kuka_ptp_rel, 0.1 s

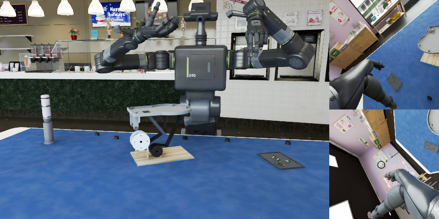R joints 87 63 -62 115 -16 10 -82, 485 -123 557, 13 61 78, 57 60 -56, 96, tips 15 -12 123, 21 106 124, 4 106 125, -13 107 122, -28 104 102. L joints 96 46 -44 116 74 -116 56, 435 217 392, 0 0 -100, -100 0 0, 96, tips 15 12 123, 23 -106 124, 6 -106 125, -10 -40 66, -21 -39 60. Torso joints 249. Base. Camera 1548 63 381, -97 -17 -20, -18 98 -1

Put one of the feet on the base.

R: PTP_REL {A1 -2.13, A2 0.61, A3 2.52, A4 0.10, A5 5.70, A6 -6.68, A7 6.14}
